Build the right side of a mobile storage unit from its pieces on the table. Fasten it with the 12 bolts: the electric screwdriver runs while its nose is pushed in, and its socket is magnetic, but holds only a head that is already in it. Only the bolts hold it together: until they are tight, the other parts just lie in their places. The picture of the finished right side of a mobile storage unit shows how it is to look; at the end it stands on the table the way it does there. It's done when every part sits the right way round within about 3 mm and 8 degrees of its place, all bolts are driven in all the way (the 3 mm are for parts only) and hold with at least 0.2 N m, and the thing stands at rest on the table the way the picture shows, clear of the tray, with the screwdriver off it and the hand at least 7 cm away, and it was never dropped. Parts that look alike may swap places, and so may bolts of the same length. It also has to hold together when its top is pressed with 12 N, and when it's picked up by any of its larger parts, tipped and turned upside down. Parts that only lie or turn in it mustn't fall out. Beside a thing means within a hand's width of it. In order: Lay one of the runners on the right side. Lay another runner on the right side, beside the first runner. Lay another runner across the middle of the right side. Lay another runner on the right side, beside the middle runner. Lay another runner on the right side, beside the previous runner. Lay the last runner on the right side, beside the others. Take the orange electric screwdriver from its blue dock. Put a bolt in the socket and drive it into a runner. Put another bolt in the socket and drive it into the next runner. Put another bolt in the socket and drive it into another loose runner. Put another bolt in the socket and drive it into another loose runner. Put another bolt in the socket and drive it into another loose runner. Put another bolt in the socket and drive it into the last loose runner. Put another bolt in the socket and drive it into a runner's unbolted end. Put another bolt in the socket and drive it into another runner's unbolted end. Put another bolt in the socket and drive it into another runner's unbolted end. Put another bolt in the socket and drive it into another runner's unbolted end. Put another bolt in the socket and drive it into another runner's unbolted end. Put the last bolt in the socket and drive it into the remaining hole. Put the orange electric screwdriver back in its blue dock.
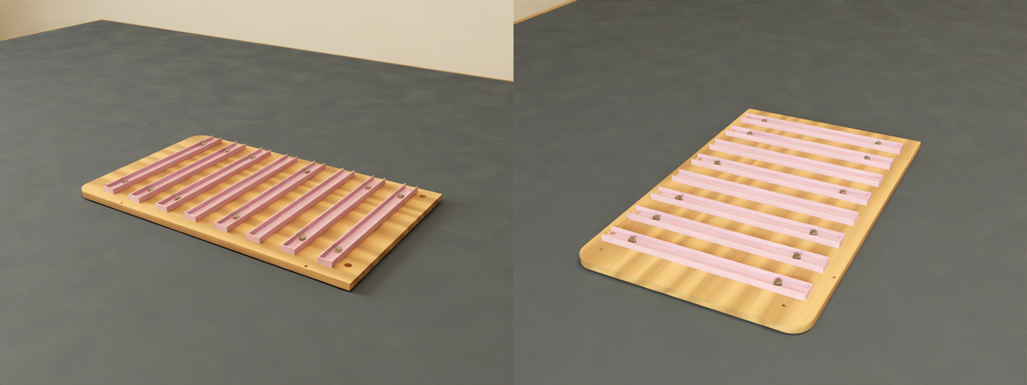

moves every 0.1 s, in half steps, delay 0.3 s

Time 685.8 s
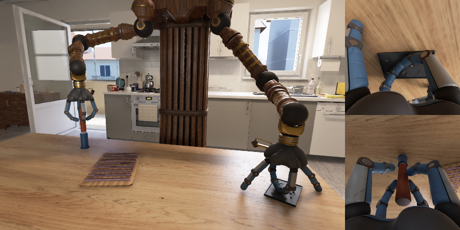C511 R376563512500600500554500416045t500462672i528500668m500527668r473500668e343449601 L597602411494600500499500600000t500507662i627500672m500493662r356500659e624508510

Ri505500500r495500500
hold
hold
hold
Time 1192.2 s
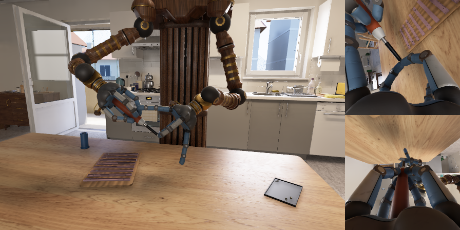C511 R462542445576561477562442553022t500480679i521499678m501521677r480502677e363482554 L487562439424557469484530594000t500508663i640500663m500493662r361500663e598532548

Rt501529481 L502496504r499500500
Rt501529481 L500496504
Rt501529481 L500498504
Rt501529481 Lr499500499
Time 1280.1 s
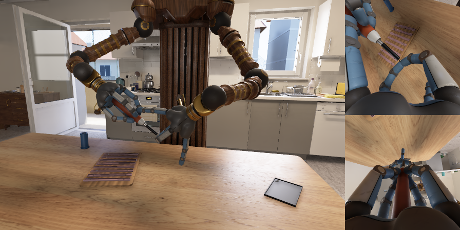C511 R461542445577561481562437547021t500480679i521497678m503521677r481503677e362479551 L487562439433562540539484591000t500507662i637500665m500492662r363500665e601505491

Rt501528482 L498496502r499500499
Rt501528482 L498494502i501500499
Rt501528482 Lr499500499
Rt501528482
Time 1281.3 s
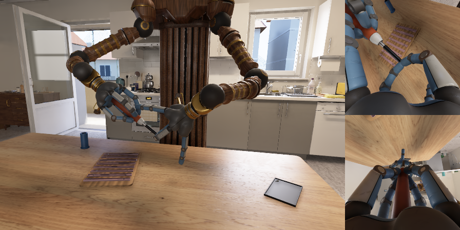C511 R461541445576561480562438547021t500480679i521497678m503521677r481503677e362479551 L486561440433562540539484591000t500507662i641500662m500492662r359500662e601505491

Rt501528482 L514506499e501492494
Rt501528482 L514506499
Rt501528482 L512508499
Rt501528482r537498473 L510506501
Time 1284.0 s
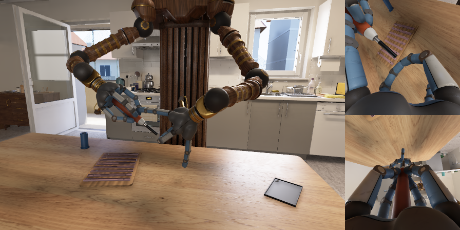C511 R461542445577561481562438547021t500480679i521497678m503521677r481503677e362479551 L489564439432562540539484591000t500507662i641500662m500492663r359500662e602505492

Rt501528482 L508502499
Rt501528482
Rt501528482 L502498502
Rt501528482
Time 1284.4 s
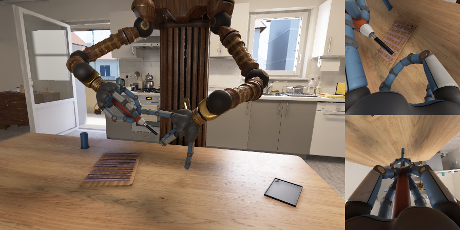C511 R461542445577561481562438547021t500480679i521497678m503521677r481503677e362479551 L492566439432562540539484591000t500507662i641500662m500492663r359500662e603505493

Rt501528482
Rt501528482
Rt501528482
Rt501528482
Rt501528482
Rt501528482i457503467
Rt501528482
Rt501528482
Rt501528482
Rt501528482
Rt501528482
Rt501528482
Rt501528482
Rt501528482
Rt501528482
Rt501528482
Rt501528482
Rt501528482
Rt501528482
Rt501527482
Rt501527482
Rt501528482
Rt501528482
Rt501528482
Rt501527482
Rt501527482
Rt501527482
Rt501528482
Rt501528482
Rt501527482
Rt501527482
Rt501527482
Rt501527482
Rt501527482
Rt501527482
Rt501527482
Rt501527482
Rt501527482
Rt501527482
Rt501527482
Rt501527482
Rt501527482
Rt501527482
Rt501527482
Rt501527482
Rt501527482
Rt501527482
Rt501527482
Rt501527482
Rt501527482
Rt501527482 L500498502
Rt501527482 L496494502500502500500
Rt501527482 L490490503
Rt501527482i457502467 L483486507502502498500
Rt501527482 L479482508504504498500
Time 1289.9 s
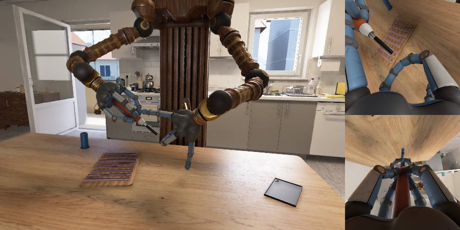C511 R461542445577561481562438547021t500480679i521497678m503521677r481503677e362479551 L492566438433562540539484591000t500507662i641500662m500492663r359500662e602505492

Rt501527482 L483484507502504500500
Rt501527482 L490488503
Rt501527482 L496492504
Rt501527482 L498494504
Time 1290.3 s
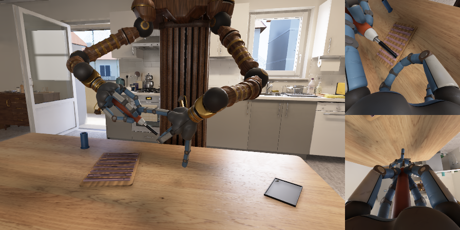C511 R461542445577561481562438547021t500480679i521496678m503521677r481503677e362479551 L488563439434562543541482589000t500507662i641500662m500492663r359500662e600504490

Rt501527482
Rt501527482 L500496502
Rt501527482 L500496502
Rt501527482 L498494502
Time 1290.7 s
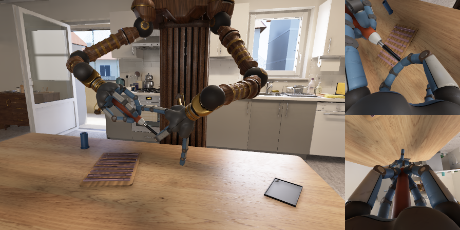C511 R461542445577561481562438547021t500480679i521496678m503521677r481503677e362479551 L487562440434562543542482589000t500507662i641500662m500492663r359500662e599504489

Rt501527482
Rt501527482r537498472 L500496504
Rt501527482
Rt501527482 L500496504
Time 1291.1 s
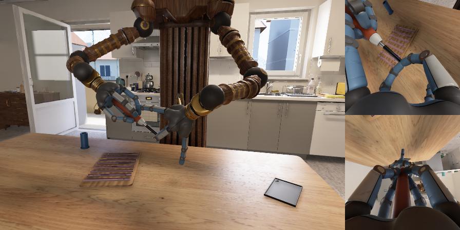C511 R461541445577561480562438547021t500480679i521496678m503521677r481503677e362479551 L486561440434562543542482589000t500507662i641500662m500492663r359500662e599503489

Rt501527482i457503467
Rt501527482 L500498502t500499500
Rt501527482
Rt501527482
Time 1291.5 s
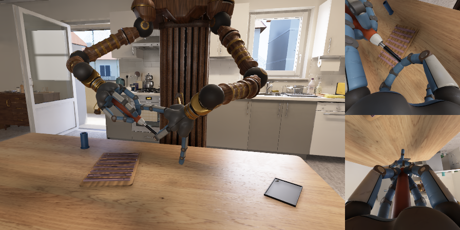C511 R461542445577561480562438547021t500480679i521496678m503521677r481503677e362479551 L486561440434562543542482589000t500507662i641500662m500492663r359500662e599504489

Rt501527482 L504500502
Rt501527482 L508504501
Rt501527482 L510506501
Rt501527482 L512506499
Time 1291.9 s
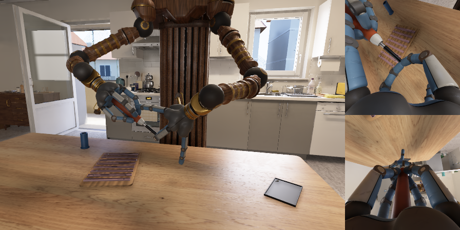C511 R461542445576562480562438547021t500480679i521496678m503521677r481503677e362479551 L486561440434562543542482589000t500507663i641500662m500491663r359500662e599504489

Rt501527482 L512506499e499494492
Rt501527482m498460469 L510506501
Rt501527482 L506504503
Rt501527482
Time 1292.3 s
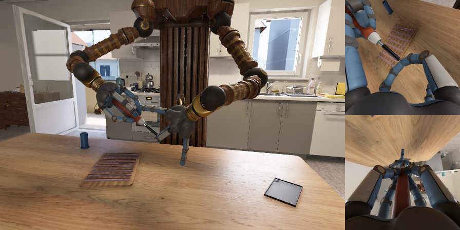C511 R461542445576561480562438547021t500480679i521496678m503521677r481503677e362479551 L488562439434561543542482589000t500507663i641500662m500492663r359500662e600504490

Rt501527482 L502498502
Rt501527482
Rt501527482
Rt501527482
Rt501527482
Rt501527482
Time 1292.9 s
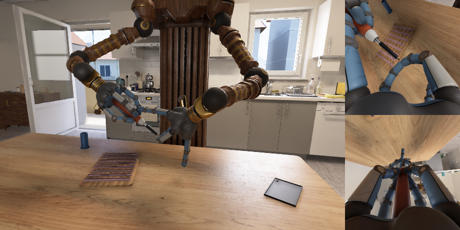C511 R461542445577561481562438547021t500480679i521496678m504521677r481503677e362479551 L489563439434562543542482589000t500507663i641500662m500492663r359500662e600504490

Rt501527482
Rt501527482
Rt501527482
Rt501527482
Rt501527482
Rt501527482
Rt501527482
Rt501527482
Rt501527482m497460469
Rt501527482
Rt501527482
Rt501527482
Rt501527482
Rt501527482
Rt501527482
Rt501527482
Rt501527482
Rt501527482
Rt501527483
Rt501527483
Rt501527482
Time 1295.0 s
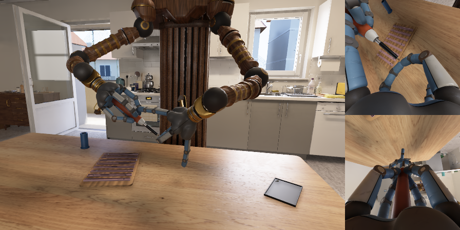C511 R461542445577561481562438547021t500480679i521496678m504521677r481503677e362479551 L489563439434562543542482589000t500507663i641500662m500492663r359500662e600504490

Rt501527482
Rt501527483
Rt501527483
Rt501527483
Rt501527483
Rt501527483
Rt501527483 Lt500501500i501500499m500500499r498500499
Rt501527483 Lt500504500i503500497m500497500r496500497
Rt501527483 Lt500505500i505500496m500496500r496500496
Rt501527483 Lr497500497
Rt501527483
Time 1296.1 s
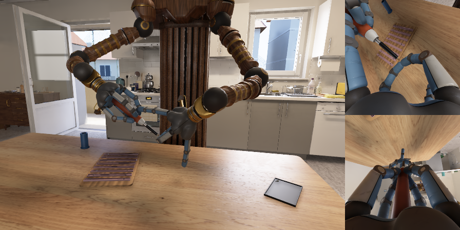C511 R461542445577561481562438547021t500480679i521496678m504521677r481503677e362479551 L489563439434562543542482589000t500509663i643500660m500491662r356500659e600504490

Rt501527483 Lt500501500r495500496
Rt501527483
Rt501527483 Lr496500496
Rt501527483 Lr499500499
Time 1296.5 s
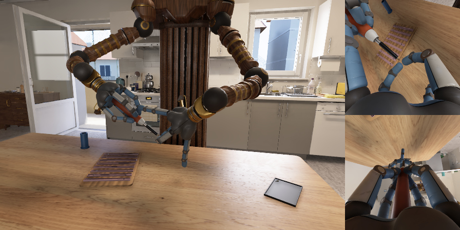C511 R461542445577561481562438547021t500480679i521496678m504521677r481503677e362479551 L489563439434562543542482589004t500512663i646500657m500488663r357500660e600504490

Rt501527483
Rt501527483
Rt501527483
Rt501527483
Rt501527483
R500496502t501527483 L504498500
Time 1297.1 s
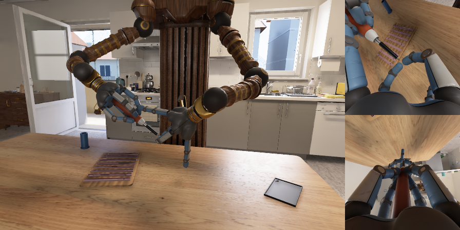C511 R461542445577561481562438547021t500480679i521496678m504521677r481503677e362479551 L489563439434562543542482589005t500512663i646500657m500488663r353500657e600504490

R496492504t502527483 L512498497
R491492509501500506500t502527483e491480493 L525498494500500498500
R492504523502496518500t502527483 L547500490501496494500
R493516534502494528500t502527483 L569504488501492490500
R495520540501494534500t502527483e481432468 L585514491502486482500e547490514
R497518540501492536500t502527483 L593522494502482474500
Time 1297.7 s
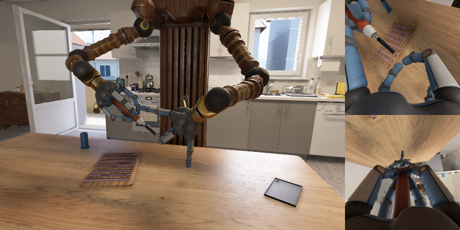C511 R459543448571568482567443548021t500480679i521496678m504521677r481503677e360475550 L496564437435563542539481590005t500512663i646500657m500488663r354500657e603503490

R497518540501492536500t502527483 L599524495500480472500
R494520542503492536500t502527483r537497473 L597524494500480472500e549488518
R494520542505490537500t502527483i457504467 L595522494502480472500
R495522540505490537500t502527483e515448441 L593522494500480472500
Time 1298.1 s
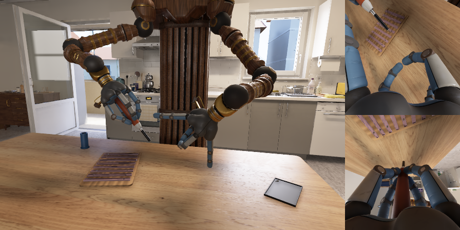C511 R457549457551585486577462552021t500480679i521496678m504521677r481503677e356460544 L517569435442574534521474594005t500512663i646500657m500488663r354500657e615502496

R495524540505490537500t502527483 L595522492500480472500
R495522540505490537500t502527483 L595520492500480472500e537480511
R497524540505490537500t502527483 L597522492498480474500
R497526540507490535500t502527483 L597524492498478474500
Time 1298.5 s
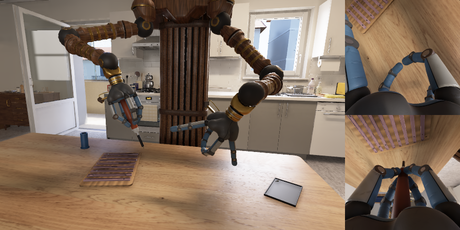C511 R455555466526596492581483556021t500480679i521497678m503521677r481503677e359449532 L539575433454585526500471596005t500512663i646500657m500488663r354500657e626500502

R497524538507492533500t502527483 L597526492496476476500e533488517
R495522532506494529500t502527483 L595528492496476476500
R496522520503496516500t502527483 L595528490494476475500
R499518508t502527483 L591528492494476475500e523492518
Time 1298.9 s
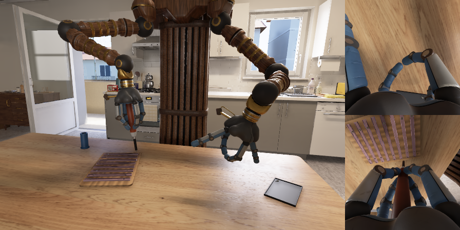C511 R453560473504600496579499561021t500480679i521497678m503521677r481503677e367445520 L558580431466592518480474594005t500512663i646500657m500488663r354500657e635497507

Rt502527483 L591524494492476477500
Rt502527483 L591522494492476477500
Rt502527483 L591522494492474477500e517494516
Rt502527483 L585522493492476477500
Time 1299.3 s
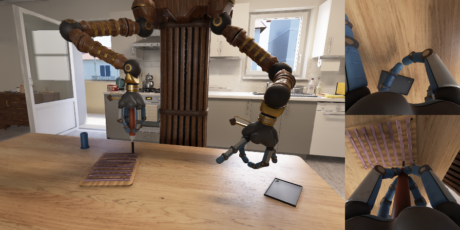C511 R453564475497600497578504562021t500480679i521497678m503521677r481503677e370446516 L580587428480598509459483589005t500512663i646500657m500488663r354500657e641496513

Rt502527483 L573518492494480481500
Rt502527483 L558514497495484486500
R498498504t502527483 L540508500497490490500
Rt502527483 L520504502497494494500
